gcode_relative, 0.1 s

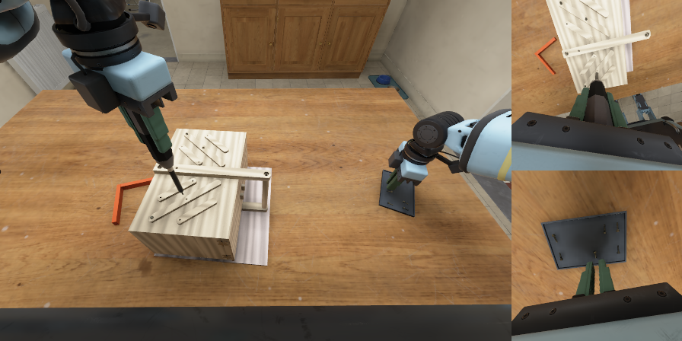R 544 -410 43, -1 0 -100, -95 32 1, 9. L 418 151 348, 0 0 -100, -51 -86 0, 29. Base. Camera 179 0 569, 62 0 -78, -1 -100 0

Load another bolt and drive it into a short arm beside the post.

T1 G91 G1 X-0.2 Y-0.6 Z-1.3 A0.0 B0.0 C0.0 S9.7
T2 G91 G1 X0.0 Y0.0 Z0.0 A0.0 B0.0 C0.0 S0.2
